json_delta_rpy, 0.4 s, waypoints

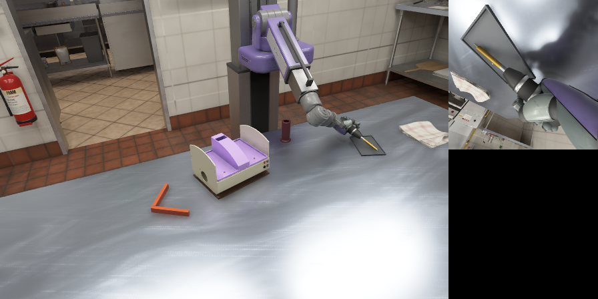R 549 155 73, -3 98 18, -18 18 -97, 0, tips 36 65 102, 19 31 75, 5 29 74, -8 26 68, -19 29 65. Base. Camera 1470 -762 711, -80 27 -53, 35 93 -6

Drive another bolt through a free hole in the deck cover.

{"arm": {"position": {"x": 21.8, "y": 6.8, "z": 0.0}, "rotation": {"roll": -0.5, "pitch": 0.1, "yaw": 0.4}, "thumb": {"thumb_x": -3.0, "thumb_y": 5.4, "thumb_z": -3.2}, "index": {"index_x": 0.7, "index_y": 0.0, "index_z": -19.8}, "middle": {"middle_x": 0.3, "middle_y": 0.2, "middle_z": -2.1}, "ring": {"ring_x": -0.3, "ring_y": 1.9, "ring_z": -12.2}, "little": {"little_x": 3.8, "little_y": 0.8, "little_z": -1.3}}, "base": {"forward": 0.1, "left": 0.1, "turn_left": 0.0}}
